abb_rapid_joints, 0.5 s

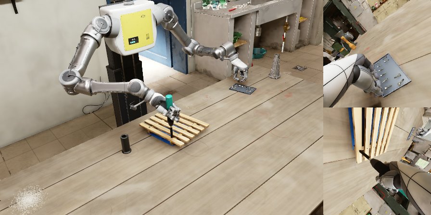R joints 36 55 -50 106 35 -33 -70, 746 -245 180, 95 -8 -31, -8 88 -47, 0, tips 25 80 121, 25 85 104, 6 48 80, -12 46 77. L joints -7 39 2 113 24 -68 27, 502 513 39, 0 0 -100, -97 -25 0, 0, tips 18 -40 122, 19 -62 124, 7 -47 80, -11 -44 71. Torso joints 751. Base. Camera 1603 -912 876, -71 50 -50, 61 79 -7
T_ROB_R: MoveAbsJ [35.9,54.7,-49.9,105.8,34.7,-32.8,-70.0], vmax, fine, tool0;
T_ROB_R: g_MoveTo 0.0;
T_ROB_R: Set_thumb [24.6,80.3,121.4];
T_ROB_R: Set_index [25.3,84.6,104.2];
T_ROB_R: Set_middle [5.7,48.4,80.0];
T_ROB_R: Set_ring [-12.4,46.2,77.2];
T_ROB_L: MoveAbsJ [-7.0,39.1,1.7,112.6,24.0,-68.2,27.2], vmax, fine, tool0;
T_ROB_L: g_MoveTo 0.0;
T_ROB_L: Set_thumb [17.9,-39.5,122.0];
T_ROB_L: Set_index [18.7,-62.4,124.0];
T_ROB_L: Set_middle [6.9,-46.7,79.7];
T_ROB_L: Set_ring [-10.7,-43.6,71.4];
Set_torso [751.0];
Set_base [0.0,0.0,0.0];

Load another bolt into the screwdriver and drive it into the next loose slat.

T_ROB_R: MoveAbsJ [35.8,54.4,-50.2,104.9,34.7,-32.1,-70.4], vmax, fine, tool0;
T_ROB_R: Set_thumb [28.2,95.9,109.0];
T_ROB_R: Set_index [25.1,78.4,103.2];
T_ROB_R: Set_middle [5.3,48.7,75.3];
T_ROB_R: Set_ring [-12.5,46.5,73.1];
T_ROB_L: MoveAbsJ [-6.9,39.1,1.7,112.5,24.0,-68.2,27.2], vmax, fine, tool0;
T_ROB_L: g_MoveTo 0.1;
T_ROB_L: Set_thumb [17.8,-39.3,122.1];
T_ROB_L: Set_index [19.2,-61.5,123.6];
T_ROB_L: Set_middle [6.8,-46.8,79.3];
T_ROB_L: Set_ring [-10.7,-43.6,71.5];
Set_base [0.0,-0.1,0.0];
